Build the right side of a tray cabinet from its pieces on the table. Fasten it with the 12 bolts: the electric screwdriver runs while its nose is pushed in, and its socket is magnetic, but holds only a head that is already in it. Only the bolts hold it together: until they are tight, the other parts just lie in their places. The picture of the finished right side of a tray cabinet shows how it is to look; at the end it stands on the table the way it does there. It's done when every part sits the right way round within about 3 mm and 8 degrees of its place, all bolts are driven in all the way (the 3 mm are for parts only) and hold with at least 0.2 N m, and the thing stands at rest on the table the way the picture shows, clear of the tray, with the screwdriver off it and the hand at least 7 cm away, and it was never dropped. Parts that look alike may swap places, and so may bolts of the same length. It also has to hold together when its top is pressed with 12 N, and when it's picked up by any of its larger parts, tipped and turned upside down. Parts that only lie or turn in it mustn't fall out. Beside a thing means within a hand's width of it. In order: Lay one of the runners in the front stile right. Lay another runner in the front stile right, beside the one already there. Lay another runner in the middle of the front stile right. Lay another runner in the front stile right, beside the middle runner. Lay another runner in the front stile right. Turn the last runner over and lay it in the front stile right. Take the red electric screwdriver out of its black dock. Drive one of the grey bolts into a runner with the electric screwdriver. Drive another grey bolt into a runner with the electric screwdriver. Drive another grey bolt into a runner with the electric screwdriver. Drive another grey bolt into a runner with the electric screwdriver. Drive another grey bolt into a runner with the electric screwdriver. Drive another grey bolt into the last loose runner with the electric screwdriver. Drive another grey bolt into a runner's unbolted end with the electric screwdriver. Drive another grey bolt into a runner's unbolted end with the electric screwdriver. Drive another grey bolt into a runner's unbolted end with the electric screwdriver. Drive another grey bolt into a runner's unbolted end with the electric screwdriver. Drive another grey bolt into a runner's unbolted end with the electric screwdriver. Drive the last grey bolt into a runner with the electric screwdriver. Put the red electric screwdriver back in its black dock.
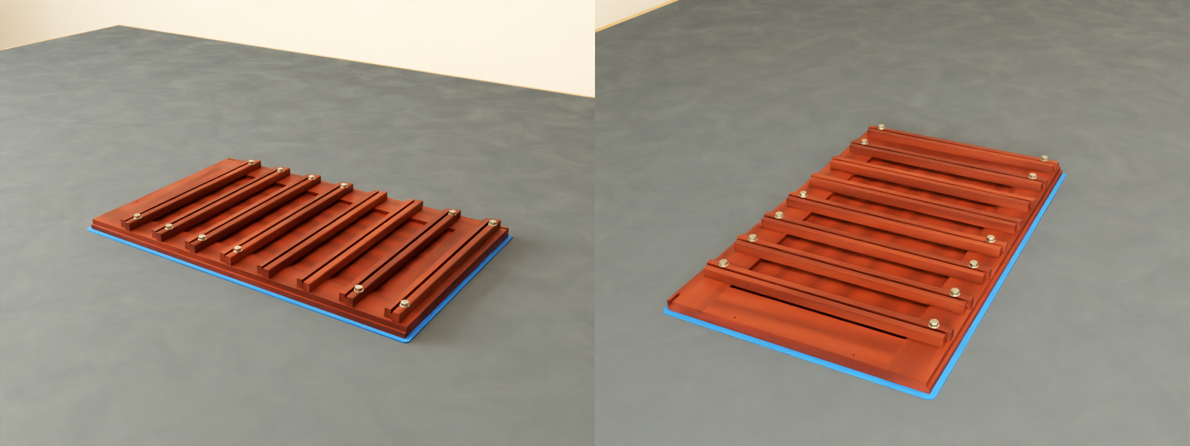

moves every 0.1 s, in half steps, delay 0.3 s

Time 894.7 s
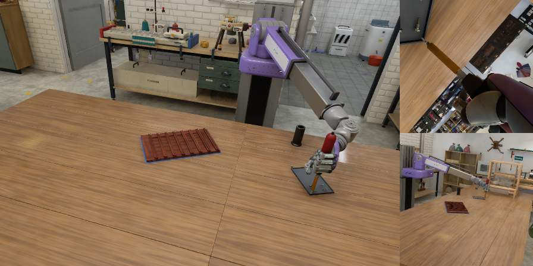C531 R591630429401511490512521403000t536564603i519532574m505529574r492526568l480528566e631608484

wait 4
Rr500500498
hold
hold
hold
R499498501
hold
R499500501r500499499
R499500501
R499500501
